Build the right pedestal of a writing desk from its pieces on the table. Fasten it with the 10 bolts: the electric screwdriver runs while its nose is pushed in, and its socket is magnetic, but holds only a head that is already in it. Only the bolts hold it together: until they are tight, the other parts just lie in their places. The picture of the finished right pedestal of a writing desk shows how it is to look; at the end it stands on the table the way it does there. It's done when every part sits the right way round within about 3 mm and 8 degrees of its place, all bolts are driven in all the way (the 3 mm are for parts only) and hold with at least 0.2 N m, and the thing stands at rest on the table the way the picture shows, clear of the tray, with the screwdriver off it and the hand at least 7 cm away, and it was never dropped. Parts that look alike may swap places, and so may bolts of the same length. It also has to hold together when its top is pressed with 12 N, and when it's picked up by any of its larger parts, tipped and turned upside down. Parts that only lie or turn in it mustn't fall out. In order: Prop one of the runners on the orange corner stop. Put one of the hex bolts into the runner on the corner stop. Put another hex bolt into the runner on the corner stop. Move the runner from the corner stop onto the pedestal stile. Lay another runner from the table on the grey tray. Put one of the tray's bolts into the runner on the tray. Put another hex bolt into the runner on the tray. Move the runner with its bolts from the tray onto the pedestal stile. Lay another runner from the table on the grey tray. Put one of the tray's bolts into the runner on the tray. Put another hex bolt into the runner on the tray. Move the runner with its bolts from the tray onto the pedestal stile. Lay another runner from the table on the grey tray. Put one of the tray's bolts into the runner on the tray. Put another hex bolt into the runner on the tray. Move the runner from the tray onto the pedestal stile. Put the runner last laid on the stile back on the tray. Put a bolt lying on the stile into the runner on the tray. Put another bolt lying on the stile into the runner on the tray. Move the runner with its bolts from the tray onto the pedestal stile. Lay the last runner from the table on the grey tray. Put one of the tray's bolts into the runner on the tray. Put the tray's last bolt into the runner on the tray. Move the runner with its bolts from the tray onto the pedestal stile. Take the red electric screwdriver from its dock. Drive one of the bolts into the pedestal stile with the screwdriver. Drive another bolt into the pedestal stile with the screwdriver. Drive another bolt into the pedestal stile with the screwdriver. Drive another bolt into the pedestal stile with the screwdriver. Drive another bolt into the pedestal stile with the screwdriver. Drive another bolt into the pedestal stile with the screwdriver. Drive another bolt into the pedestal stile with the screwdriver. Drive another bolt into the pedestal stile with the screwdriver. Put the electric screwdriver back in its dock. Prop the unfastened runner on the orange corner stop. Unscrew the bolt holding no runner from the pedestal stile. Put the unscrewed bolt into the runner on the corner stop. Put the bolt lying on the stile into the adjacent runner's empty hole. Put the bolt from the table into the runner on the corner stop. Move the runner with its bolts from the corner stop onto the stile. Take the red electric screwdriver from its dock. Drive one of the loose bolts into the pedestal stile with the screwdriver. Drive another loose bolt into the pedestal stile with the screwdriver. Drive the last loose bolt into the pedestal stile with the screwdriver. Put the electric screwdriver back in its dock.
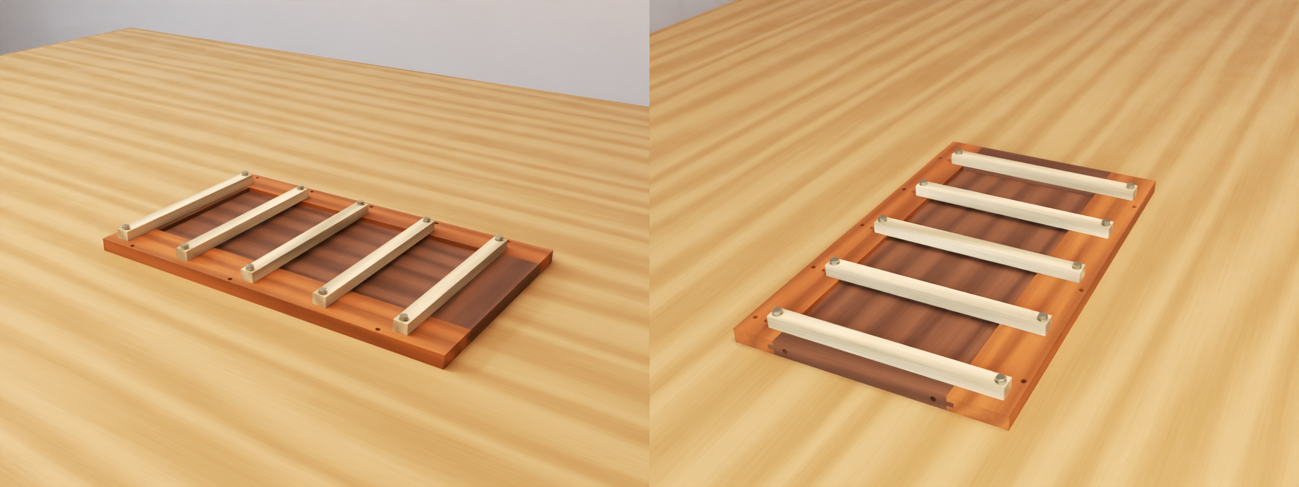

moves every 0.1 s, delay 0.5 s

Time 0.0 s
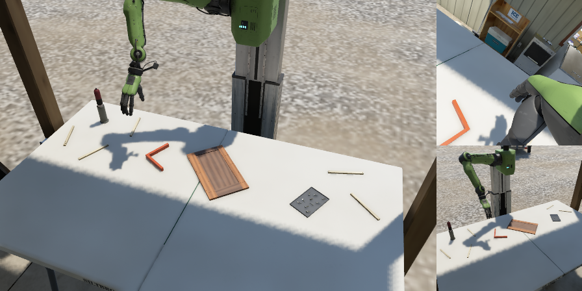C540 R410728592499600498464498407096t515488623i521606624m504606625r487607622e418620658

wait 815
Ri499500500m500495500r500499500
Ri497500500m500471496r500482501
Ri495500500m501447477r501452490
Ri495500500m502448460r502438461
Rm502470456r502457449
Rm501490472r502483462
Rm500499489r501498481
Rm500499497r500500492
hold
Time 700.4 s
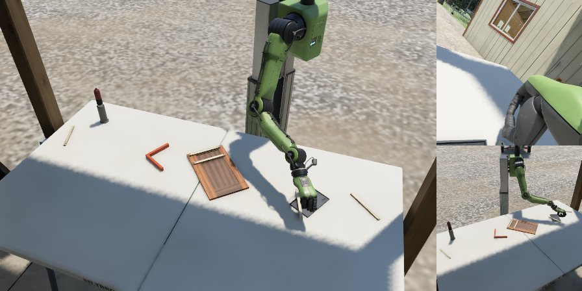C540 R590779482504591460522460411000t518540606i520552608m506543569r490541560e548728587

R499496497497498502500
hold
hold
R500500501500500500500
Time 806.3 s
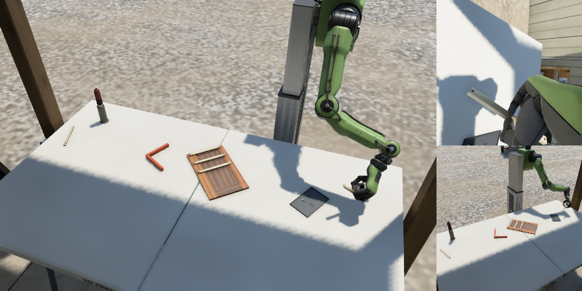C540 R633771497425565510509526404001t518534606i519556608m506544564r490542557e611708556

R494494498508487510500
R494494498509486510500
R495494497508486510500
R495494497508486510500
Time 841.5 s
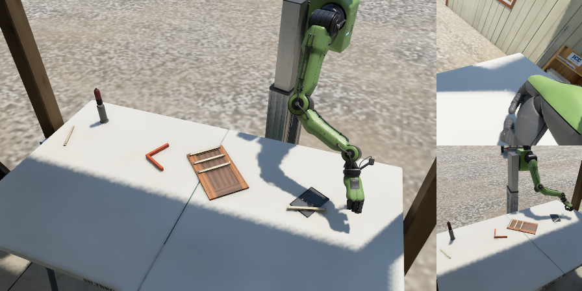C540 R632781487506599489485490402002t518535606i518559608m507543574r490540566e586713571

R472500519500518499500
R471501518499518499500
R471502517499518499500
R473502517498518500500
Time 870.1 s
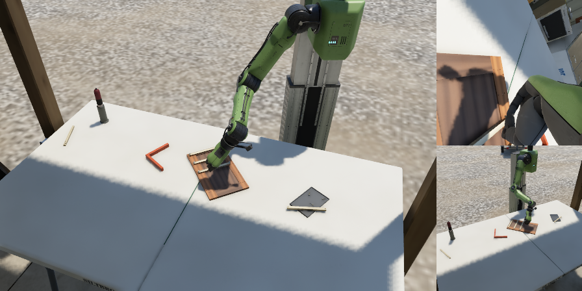C540 R497780548472585544439520423000t518539606i519552608m507543569r490541561e537713615

R524501484500482500500
R524502486499482500500
R524501486498482501500
R524500485498482501500
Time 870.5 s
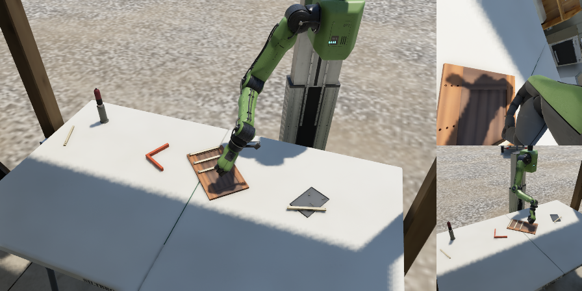C540 R507780540462584538464524410000t518539606i519552608m507543569r490541561e542717615

R524500485498483502500
R525500485497483502500
R525500485496483502500
R525500485495483503500
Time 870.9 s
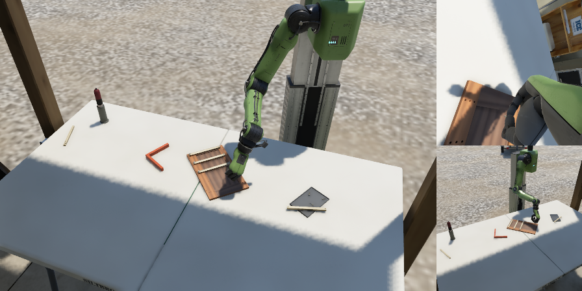C540 R516780534454584527486523404000t518539606i519552608m507543569r490541561e546719615

R525500485495483503500
R525500485495484504500
R526500485494484504500
R526500485493484505500
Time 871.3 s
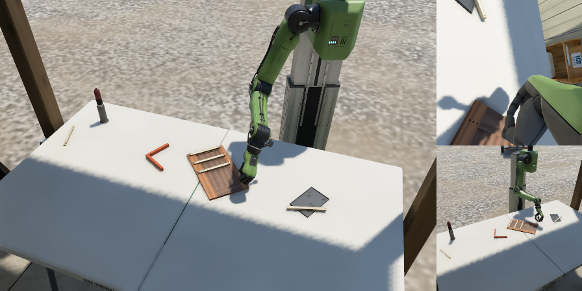C540 R527780525445583508514519403000t518539606i519552608m507543569r490541561e553722616

R527500486493484505500
R528501485493485506500
R529501484493485507500
R530502483493486507500i500498499
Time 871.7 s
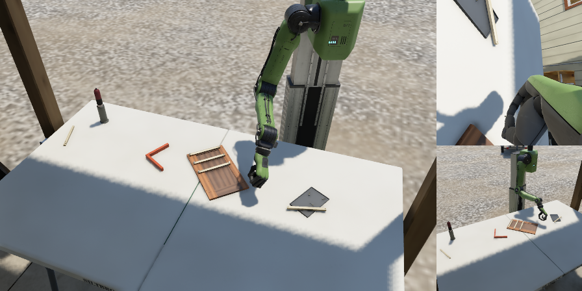C540 R538779518441580488537513408000t518539606i519552608m507543569r490541561e559725617

R531504482493486508500
R533506480494486509500
R535508480495486510500
R534512481497488509500
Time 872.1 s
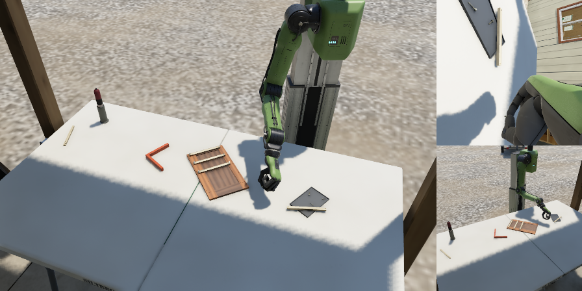C540 R550779510439572465557508418000t518539606i519552608m507543569r490541561e566727617

R531516484499490508500
R521516489502493505500
R510516495504497502500
R503510499503500500500
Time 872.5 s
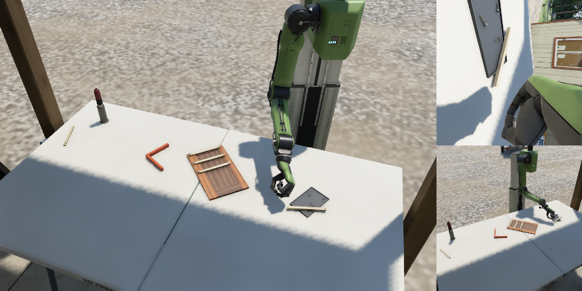C540 R564781501440559447571510431000t518539606i519551608m507543569r490541561e576728613

hold
R501500500
R501500500501500500500
hold
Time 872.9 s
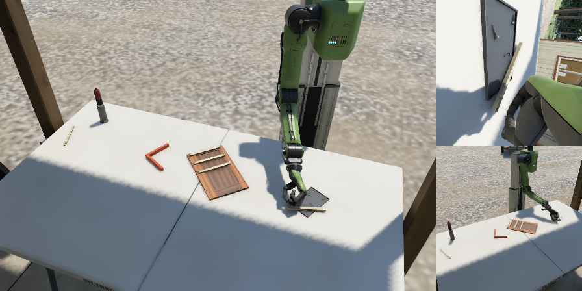C540 R573787496441555441577517439000t518539606i519551608m507543569r490541561e582727607

hold
hold
hold
hold
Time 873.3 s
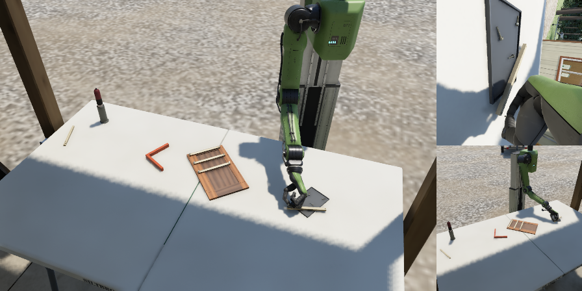C540 R573789496441557442577518439000t518539606i519551608m507543569r490541561e583727604

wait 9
Rt501502500
hold
hold
R500501500
R500502500499501498500
R500503500
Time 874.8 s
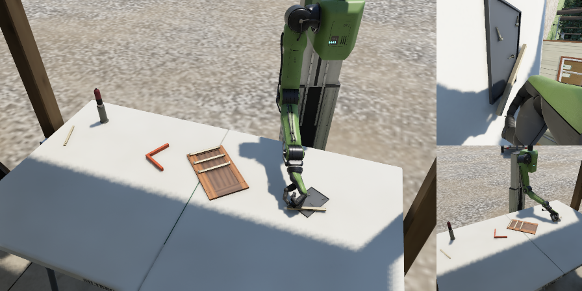C540 R573789496441557442577518439000t518539606i519551608m507543569r490541561e583727604

R500503500500501499500
R500502500t500502499
R500502500
hold
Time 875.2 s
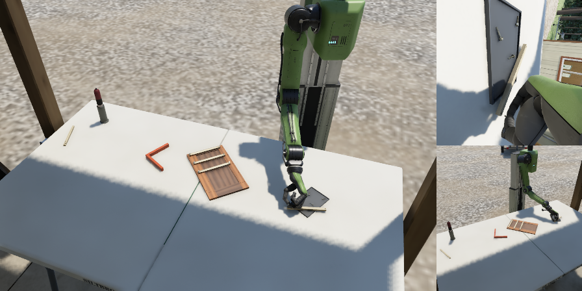C540 R573789496441557442577518439000t518539606i519551608m507543569r490541561e583726604

R500501499
R501501499
R501500499
R501500499
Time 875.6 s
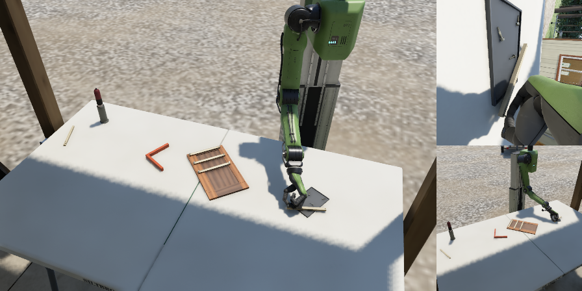C540 R573790496441558443577516438000t518539606i519551608m507543569r490541561e583726604

hold
hold
hold
R500500500
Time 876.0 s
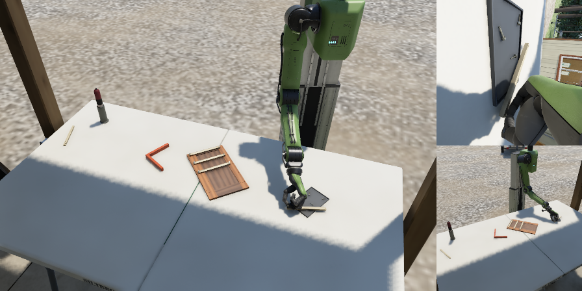C540 R573791496441558443577516438000t518539606i519551608m507543569r490541561e583726603

hold
hold
hold
hold
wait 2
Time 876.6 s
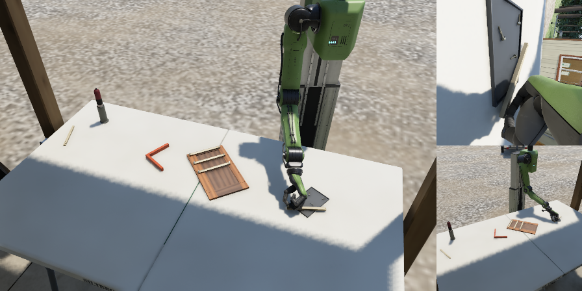C540 R573791496441558443577516438000t518539606i519551608m507543569r490541561e583726603

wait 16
R500500500499500500500
R500500500497499500500
R500501501496499501500
R500501501494499501500
R500500501493499501500
R500500501493499501500t500502498
R500500501493499502500
R500500501493499502500
R501500501493499501500
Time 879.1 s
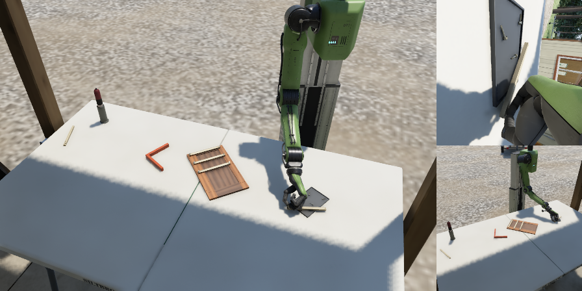C540 R573791496441554440577514438000t518539606i519551608m507543569r490541561e583726604

R501501501493499501500i500499500
R500501501493499501500
R500501501493499501500
R500501502495499501500t500502499
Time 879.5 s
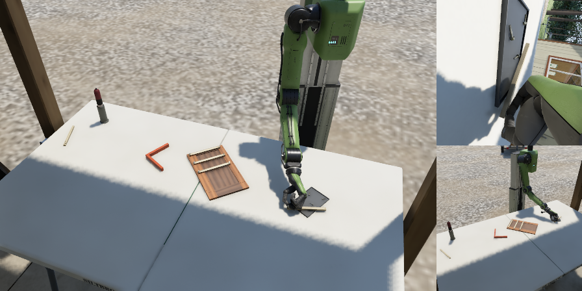C540 R573791496442548434578509438000t518539606i519551608m507543569r490541561e583727605

R501500501
Ri500498499
hold
hold
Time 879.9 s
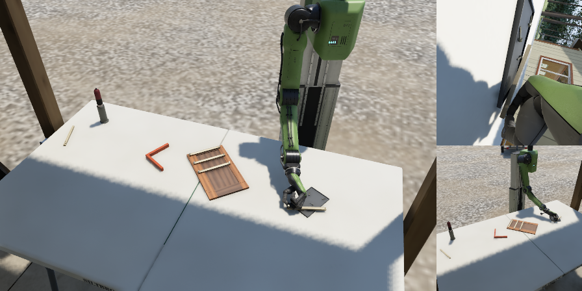C540 R573791496442538428578503438000t518539606i519552608m507543569r490541561e583727605

hold
hold
hold
hold
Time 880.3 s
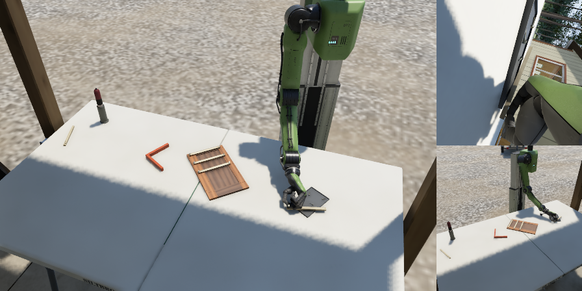C540 R574790496442535427579502438000t518539606i519552608m507543569r490541561e583727605

hold
hold
hold
hold
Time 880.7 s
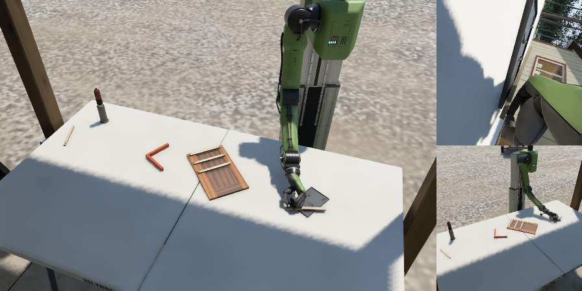C540 R574790496442536427579502438000t518539606i519551608m507543569r490541561e583727605

hold
hold
hold
hold
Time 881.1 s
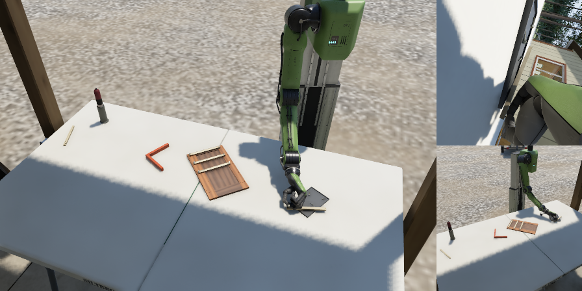C540 R574790496442536427579502438000t518539606i519551608m507543569r490541561e583727605

hold
hold
hold
hold
